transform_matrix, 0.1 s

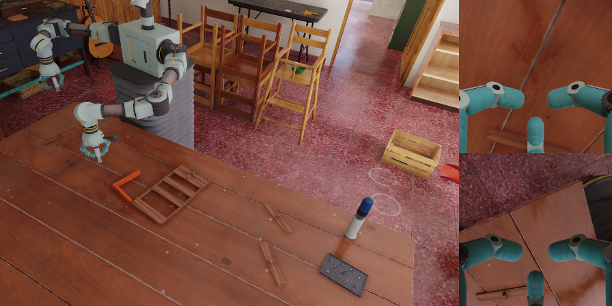R 415 -329 139, 0 0 -100, -69 72 0, 30, tips 0 -23 133, 20 11 133, -20 11 132. L 578 214 65, -1 1 -100, 46 89 0, 27, tips 0 22 132, 18 -11 133, -19 -11 133. Base. Camera 1140 1224 997, -66 -39 -64, -57 82 8
right matrix: -0.720 -0.694 -0.001 0.415 -0.694 0.720 0.004 -0.329 -0.002 0.004 -1.000 0.139; gripper: 0.030; thumb: 0.000 -0.023 0.133; index: 0.020 0.011 0.133; middle: -0.020 0.011 0.132
left matrix: -0.887 0.461 -0.006 0.578 0.461 0.887 0.005 0.214 0.008 0.002 -1.000 0.065; gripper: 0.027; thumb: 0.000 0.022 0.132; index: 0.018 -0.011 0.133; middle: -0.019 -0.011 0.133
base: 0.000 0.000 0.000

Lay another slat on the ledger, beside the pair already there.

right matrix: -0.721 -0.693 0.000 0.415 -0.693 0.721 0.005 -0.330 -0.004 0.004 -1.000 0.139; gripper: 0.029; index: 0.019 0.011 0.133; middle: -0.020 0.011 0.133
left matrix: -0.799 0.601 0.005 0.607 0.601 0.799 0.002 0.157 -0.002 0.004 -1.000 0.067; gripper: 0.029; index: 0.019 -0.012 0.133
